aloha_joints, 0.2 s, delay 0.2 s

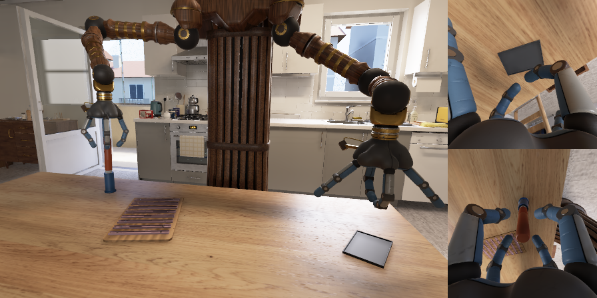R joints 82 98 -128 126 70 -54 -82, 445 -472 213, 4 -1 -100, -64 77 -3, 75, tips 0 -47 179, 47 0 179, 0 47 179, -47 0 179. L joints 71 58 -93 85 59 -85 17, 652 499 131, 0 0 -100, -100 0 0, 19, tips 0 19 163, 146 0 158, 0 -19 163, -146 0 158. Torso joints 491. Base. Camera 1362 241 408, -96 -21 -20, -22 98 1
[1.231, 1.018, -1.621, 1.488, 1.023, -1.481, 0.292, 0.10, 0.000, 0.019, 0.163, 0.146, 0.000, 0.158, 0.000, -0.019, 0.163, -0.146, 0.000, 0.158, 1.434, 1.707, -2.230, 2.191, 1.223, -0.945, -1.435, 0.38, 0.000, -0.047, 0.179, 0.047, 0.000, 0.179, 0.000, 0.047, 0.179, -0.047, 0.000, 0.179, 0.491, 0.000, 0.000, 0.000]

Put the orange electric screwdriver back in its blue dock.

[1.230, 1.014, -1.624, 1.480, 1.019, -1.474, 0.289, 0.10, 0.000, 0.019, 0.163, 0.147, 0.000, 0.158, 0.000, -0.018, 0.163, -0.146, 0.000, 0.158, 1.457, 1.796, -2.160, 2.240, 1.336, -0.956, -1.470, 0.38, 0.000, -0.048, 0.178, 0.048, 0.000, 0.178, 0.000, 0.048, 0.179, -0.047, 0.000, 0.179, 0.495, 0.000, 0.000, 0.000]
